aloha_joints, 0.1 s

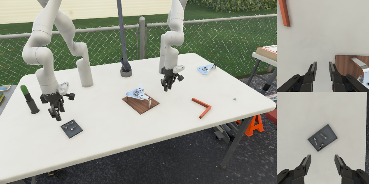R joints -16 33 2 98 -1 48 98, 506 -468 121, 0 0 -100, 98 -17 0, 61. L joints 13 29 -13 109 10 42 124, 441 171 113, 1 0 -100, 41 -91 1, 33. Camera 1204 -267 679, -78 24 -58, 30 95 0
[0.227, 0.514, -0.230, 1.907, 0.167, 0.732, 2.170, 0.38, -0.284, 0.580, 0.027, 1.715, -0.020, 0.845, 1.715, 0.71]

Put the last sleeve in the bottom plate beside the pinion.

[0.142, 0.507, -0.166, 1.921, 0.121, 0.717, 2.178, 0.38, -0.284, 0.580, 0.027, 1.715, -0.019, 0.845, 1.715, 0.71]
